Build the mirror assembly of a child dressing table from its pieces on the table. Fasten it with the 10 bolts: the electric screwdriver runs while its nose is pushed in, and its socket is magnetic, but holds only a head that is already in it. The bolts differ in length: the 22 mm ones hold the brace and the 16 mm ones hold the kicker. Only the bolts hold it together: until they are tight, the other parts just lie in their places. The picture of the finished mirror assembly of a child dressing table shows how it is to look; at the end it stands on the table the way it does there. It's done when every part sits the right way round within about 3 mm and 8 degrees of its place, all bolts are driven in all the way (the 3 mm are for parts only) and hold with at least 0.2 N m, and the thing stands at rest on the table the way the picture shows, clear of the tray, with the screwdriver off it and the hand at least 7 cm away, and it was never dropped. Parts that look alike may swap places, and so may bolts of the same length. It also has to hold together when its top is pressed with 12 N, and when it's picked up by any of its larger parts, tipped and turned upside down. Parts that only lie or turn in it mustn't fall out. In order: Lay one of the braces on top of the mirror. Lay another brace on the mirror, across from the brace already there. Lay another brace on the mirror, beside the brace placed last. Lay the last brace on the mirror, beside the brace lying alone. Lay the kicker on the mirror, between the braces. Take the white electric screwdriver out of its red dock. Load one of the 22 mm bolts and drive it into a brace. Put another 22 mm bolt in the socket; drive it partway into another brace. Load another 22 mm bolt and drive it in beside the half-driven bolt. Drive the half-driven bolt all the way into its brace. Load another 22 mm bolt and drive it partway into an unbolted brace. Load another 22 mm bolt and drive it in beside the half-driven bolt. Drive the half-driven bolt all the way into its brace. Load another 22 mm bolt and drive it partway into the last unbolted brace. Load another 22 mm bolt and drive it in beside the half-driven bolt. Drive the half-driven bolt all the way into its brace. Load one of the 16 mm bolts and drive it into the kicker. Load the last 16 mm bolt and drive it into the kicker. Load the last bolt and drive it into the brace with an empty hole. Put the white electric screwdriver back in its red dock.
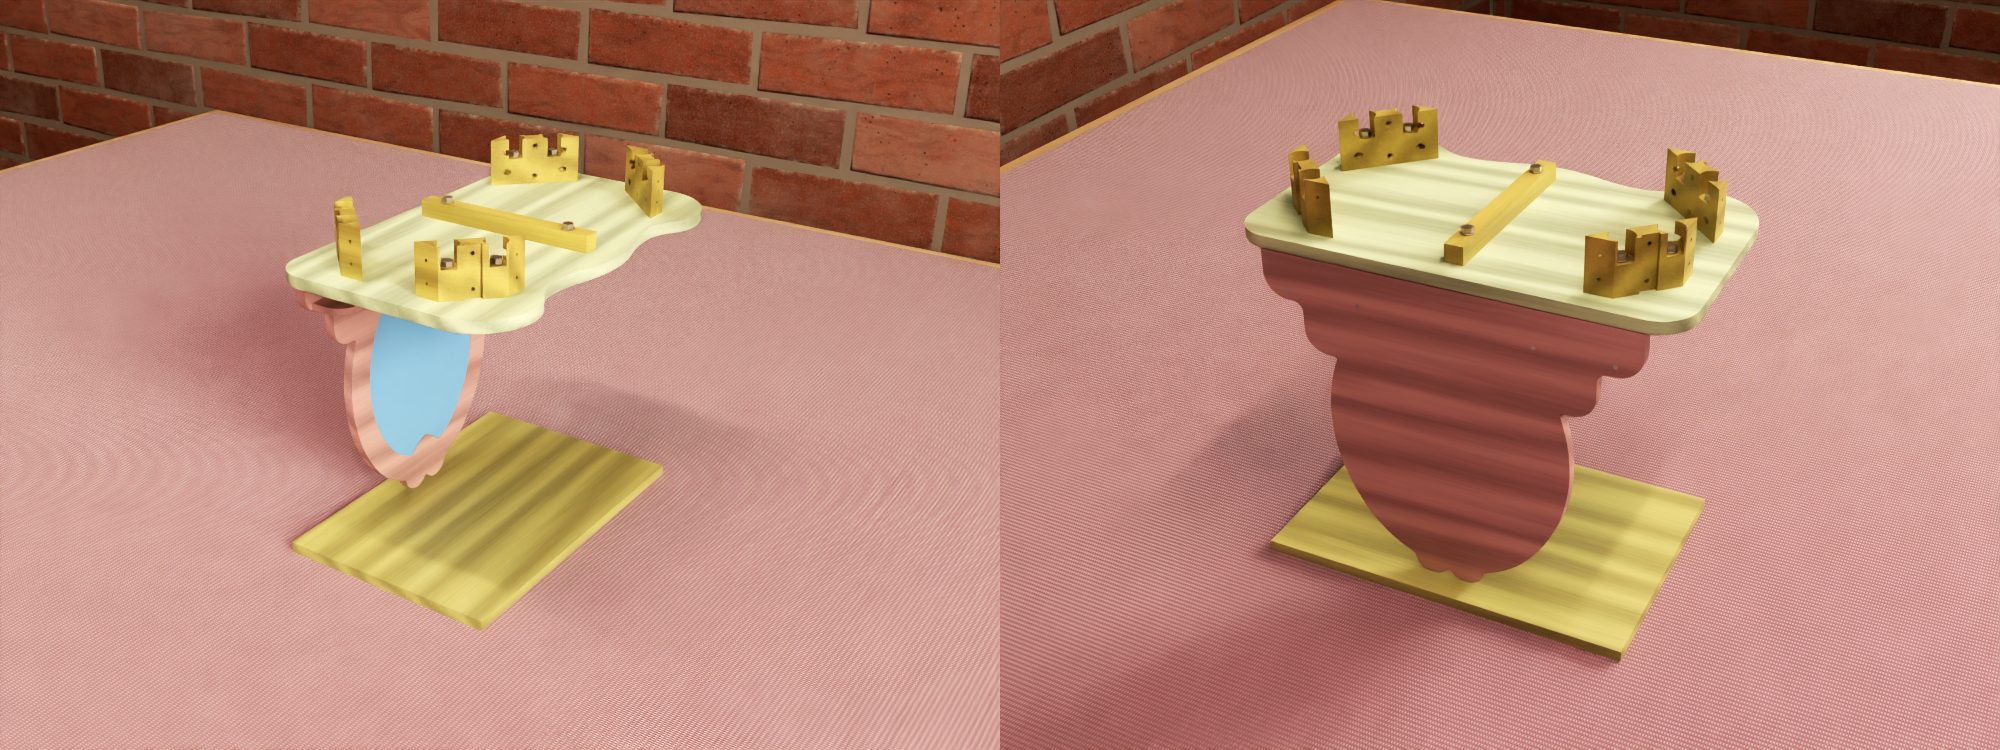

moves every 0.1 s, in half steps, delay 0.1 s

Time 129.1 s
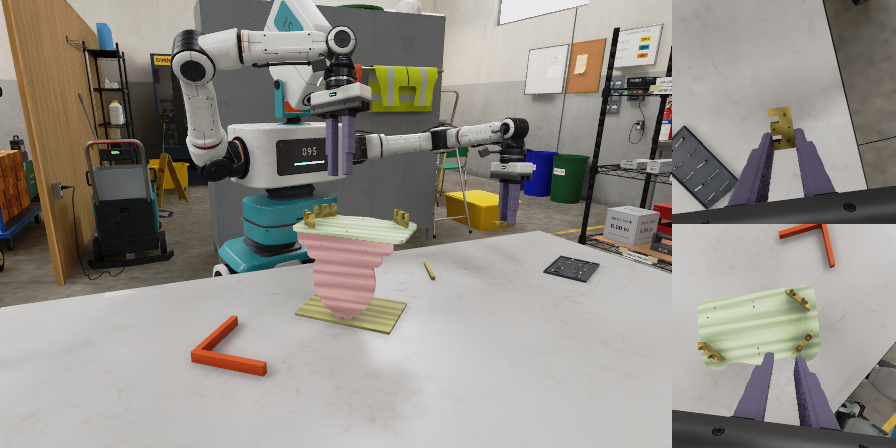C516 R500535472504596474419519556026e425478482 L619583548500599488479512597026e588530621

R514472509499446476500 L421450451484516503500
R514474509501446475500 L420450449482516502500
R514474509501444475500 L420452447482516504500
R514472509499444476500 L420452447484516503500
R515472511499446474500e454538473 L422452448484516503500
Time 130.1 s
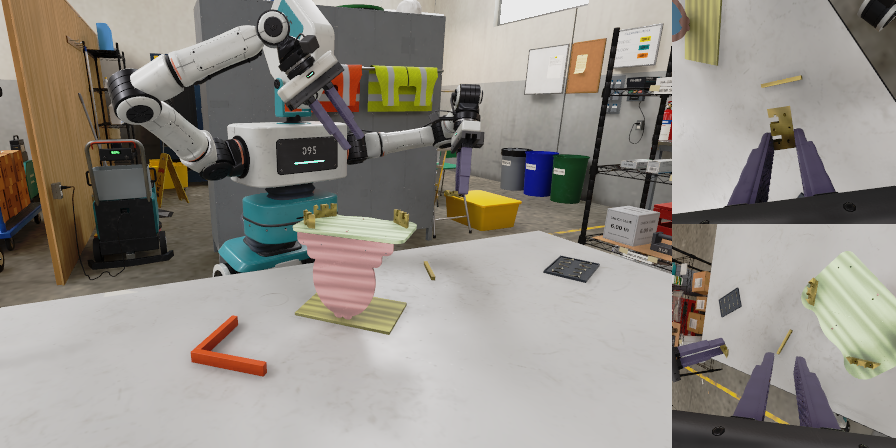C516 R508519478562578511429561464026e400497467 L576556519489591460508541591026e588525615

R507470515499448476500 L420450447482516502500
R507472513500450478500 L422448448482516502500
R504480511501460484500 L422450448482516504500
R504488509500474490500 L422450448484518503500
R501494506499488494500 L424450448484516501500e491476455
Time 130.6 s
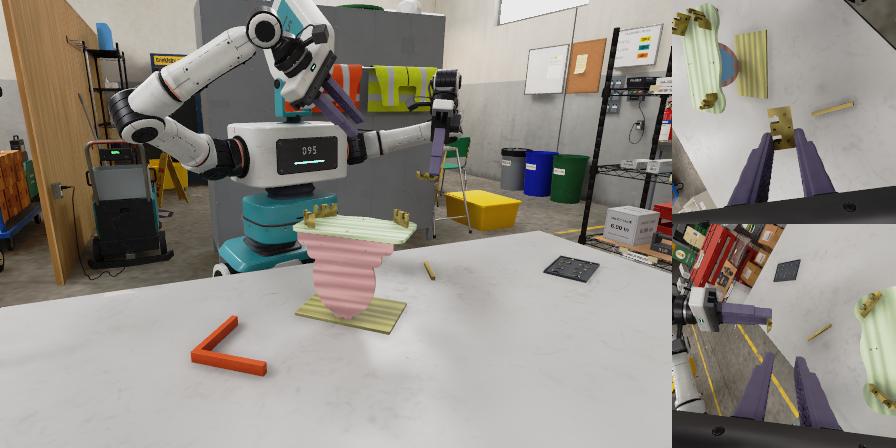C516 R509512481565565539464572441026e402506462 L555542505481583448520555581026e588520604

R500498502 L424448448482516502500
L423448450482516502500
L425450452482516502500
R505506503 L432456456484514503500
R509510506 L442462465488512502500
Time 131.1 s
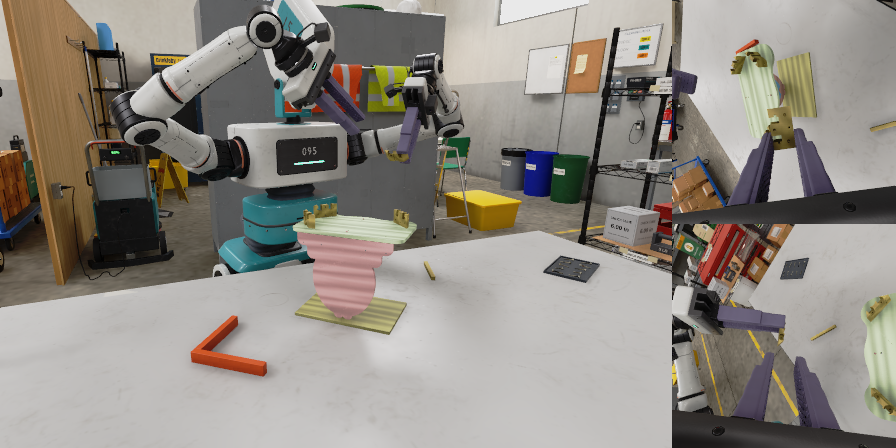C516 R510512482565564541467572439026e403507462 L534528491472574439532567567026e584514590

R518520511e504498499 L463476477492508502500
R525528515 L482488489494504501500
R528526517
R524522516
R514514509
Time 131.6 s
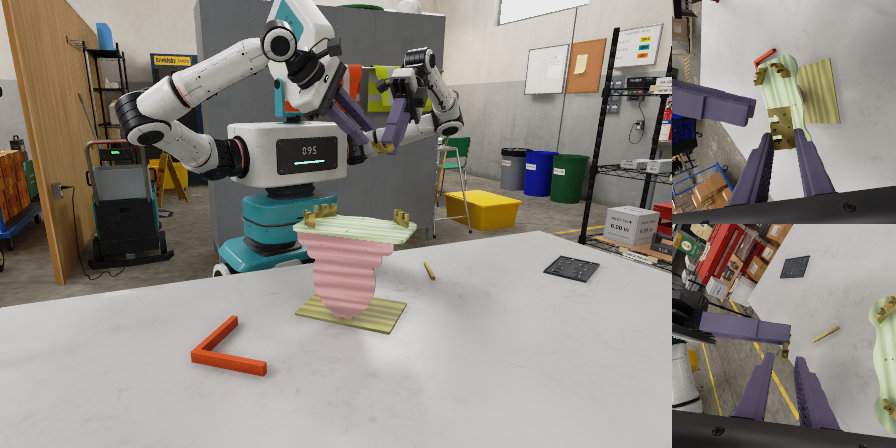C516 R516518485565564541467572439026e405508461 L527524486468571437534571562026e582512585

R505508505
hold
hold
R500500500
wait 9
R502502502
R505506503498498500500
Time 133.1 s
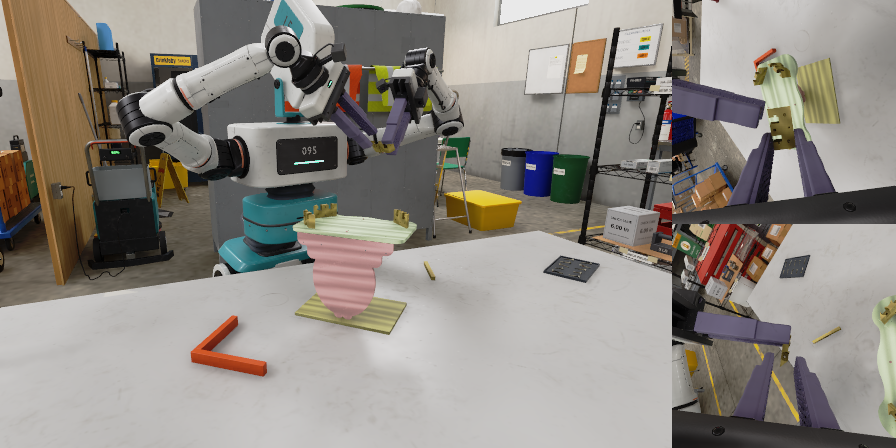C516 R517519486565564541467572439026e406508461 L527524486468571437534571562026e582512585

R509512506496498501500
R514516509
R515518511498500500500
R514516509
R509512506
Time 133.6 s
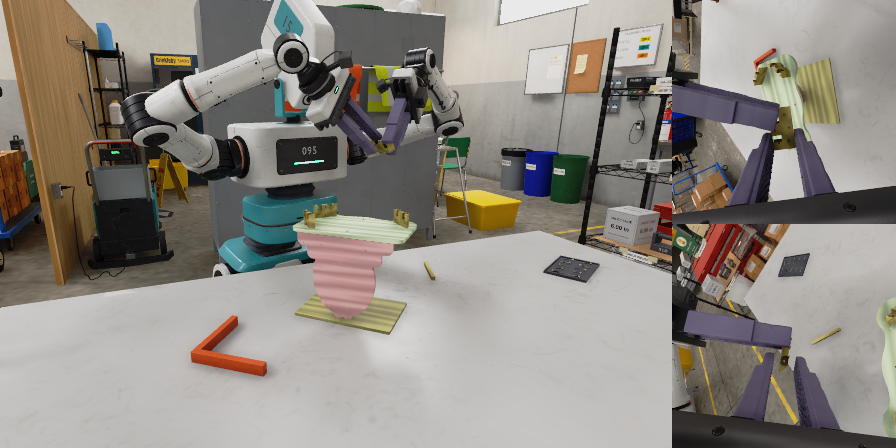C516 R520523488565565540467571437026e408508460 L527524486468571437534571562026e582512585

R505508503
hold
hold
R500498500500500500474
hold
hold
